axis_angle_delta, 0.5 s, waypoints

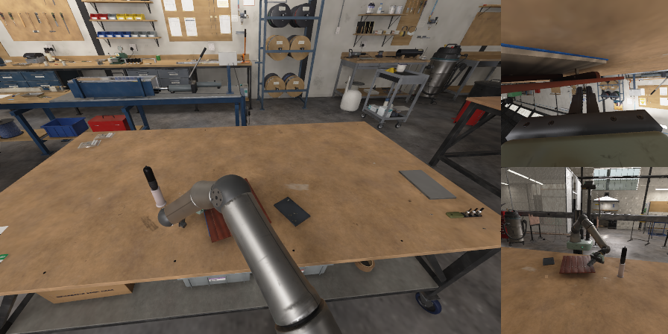R 669 281 817, 77 -53 -35, 56 83 0, 6. Base. Camera 19 142 1456, 80 -7 -60, -9 -100 0

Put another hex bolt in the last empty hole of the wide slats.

position: -0.2 0.1 -0.3; rotation: 0.45 0.88 0.15 0.7; gripper: 0.0
